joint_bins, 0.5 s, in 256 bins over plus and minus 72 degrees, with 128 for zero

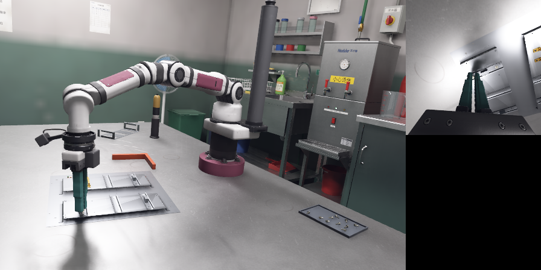R joints -16 74 36 -22 83 -148, 543 167 30, -3 3 -100, -65 -76 -1, 4. Camera 711 862 376, -57 -79 -22, -82 56 10

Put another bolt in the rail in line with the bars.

128 130 125 128 129 129 0
